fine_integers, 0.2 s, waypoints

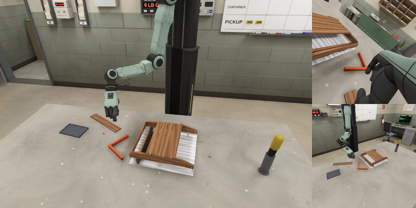R 599 32 93, 7 11 -99, 72 68 13, 30, tips 22 23 129, 21 91 134, 8 53 90, -14 48 80. Base. Camera 1147 823 768, -64 -56 -53, -65 76 -1
59890,3190,9292,12273,28590,2003,3015,2174,2274,12901,2115,9129,13357,775,5269,8958,-1356,4832,7976,0,0,0

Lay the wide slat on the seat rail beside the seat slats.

60035,-514,8422,16063,27259,1596,2968,2270,2249,12850,2141,9030,13112,772,5254,8990,-1354,4833,7965,1,0,2
